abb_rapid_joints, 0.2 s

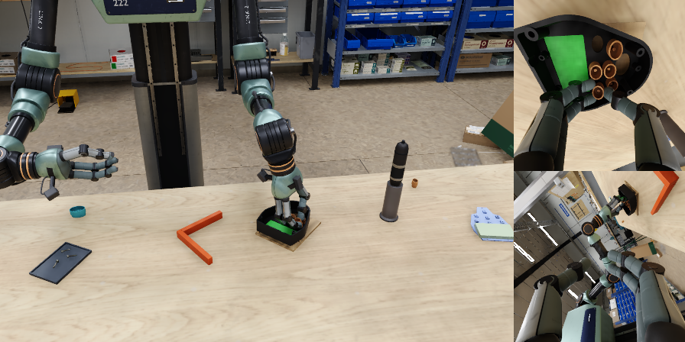R joints 8 13 72 103 -94 111, 452 -106 216, 0 100 0, -50 0 -87, 24, tips 0 -21 146, 12 20 146, -12 20 147. L joints 13 3 78 -12 -88 -50, 498 321 42, 4 26 -96, -65 74 17, 9, tips 0 14 145, 12 -14 147, -12 -11 146. Torso joints 811. Base. Camera 1356 93 720, -84 12 -52, 14 99 0
T_ROB_R: MoveAbsJ [8.2,13.3,72.3,102.8,-94.0,110.8], vmax, fine, tool0;
T_ROB_R: g_MoveTo 23.6;
T_ROB_R: Set_thumb [0.0,-20.8,145.7];
T_ROB_R: Set_index [11.5,19.9,146.5];
T_ROB_R: Set_middle [-11.5,19.8,146.7];
T_ROB_L: MoveAbsJ [12.9,3.1,77.8,-12.1,-88.2,-49.9], vmax, fine, tool0;
T_ROB_L: g_MoveTo 9.4;
T_ROB_L: Set_thumb [0.0,14.0,144.6];
T_ROB_L: Set_index [11.5,-13.9,146.6];
T_ROB_L: Set_middle [-11.5,-11.2,146.2];
Set_torso [810.8];
Set_base [0.0,0.0,0.0];

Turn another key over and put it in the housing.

T_ROB_R: Set_thumb [0.0,-21.5,145.8];
T_ROB_R: Set_index [11.5,20.2,147.0];
T_ROB_R: Set_middle [-11.5,20.2,146.5];
T_ROB_L: MoveAbsJ [12.6,3.0,78.2,-12.2,-88.3,-49.9], vmax, fine, tool0;
T_ROB_L: g_MoveTo 0.5;
T_ROB_L: Set_thumb [0.0,9.3,143.2];
T_ROB_L: Set_index [11.5,-12.9,146.2];
T_ROB_L: Set_middle [-11.5,-4.8,144.1];
Set_base [0.0,0.1,0.0];
